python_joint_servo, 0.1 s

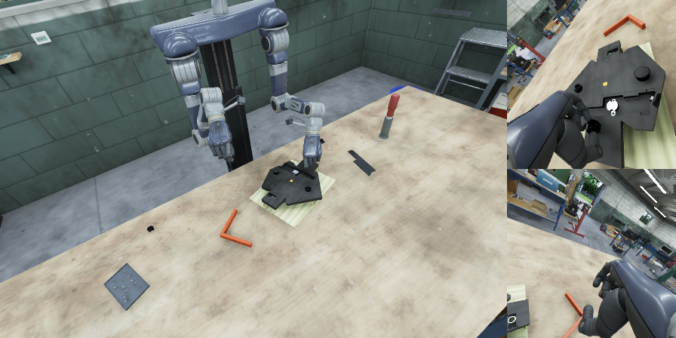R joints 19 9 -24 134 -16 -91 27, 443 -228 278, 32 2 -95, 86 -42 28, 20, tips 17 22 106, 17 71 108, 6 43 74, -10 40 66, -22 39 59. L joints 5 8 -10 96 23 -75 -36, 454 100 73, -3 0 -100, -74 67 2, 10, tips 17 -29 107, 18 -64 108, 6 -45 65, -10 -42 58, -21 -41 52. Torso joints 631. Base. Camera 1070 -433 829, -67 30 -68, 50 86 -12
right.servo_j([0.330, 0.158, -0.419, 2.333, -0.271, -1.586, 0.467])
right.gripper.move(0.020)
right.move_thumb(0.017, 0.022, 0.106)
right.move_index(0.017, 0.071, 0.108)
right.move_middle(0.006, 0.043, 0.074)
right.move_ring(-0.010, 0.040, 0.066)
right.move_little(-0.022, 0.039, 0.059)
left.servo_j([0.080, 0.133, -0.172, 1.682, 0.406, -1.318, -0.635])
left.gripper.move(0.010)
left.move_thumb(0.017, -0.029, 0.107)
left.move_index(0.018, -0.064, 0.108)
left.move_middle(0.006, -0.045, 0.065)
left.move_ring(-0.010, -0.042, 0.058)
left.move_little(-0.021, -0.041, 0.052)
torso.move(0.631)
base.move(0.000, 0.000, 0.000)

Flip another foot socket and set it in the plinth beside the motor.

right.servo_j([0.331, 0.145, -0.421, 2.336, -0.283, -1.570, 0.456])
right.move_little(-0.021, 0.039, 0.059)
left.servo_j([0.079, 0.129, -0.172, 1.681, 0.406, -1.311, -0.637])
left.gripper.move(0.000)
left.move_thumb(0.017, -0.032, 0.105)
left.move_index(0.019, -0.059, 0.106)
left.move_ring(-0.010, -0.041, 0.058)
left.move_little(-0.021, -0.041, 0.053)
